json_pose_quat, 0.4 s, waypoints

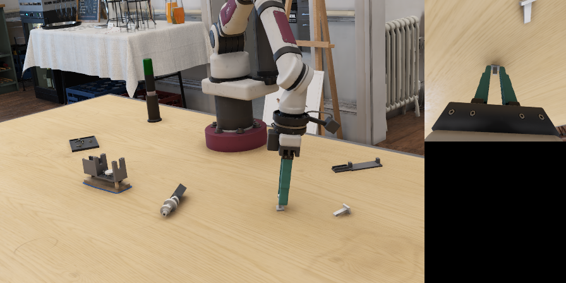R 252 396 29, 10 -11 -99, 70 71 -1, 19. Camera 1064 1154 505, -62 -73 -30, -74 66 -9
{"arm": {"position": [0.252, 0.396, 0.029], "rotation": [0.068, 0.380, 0.922, -0.031], "gripper": 0.019}}

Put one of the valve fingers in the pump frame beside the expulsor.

{"arm": {"position": [0.250, 0.398, 0.020], "rotation": [0.299, 0.362, 0.874, -0.124]}}
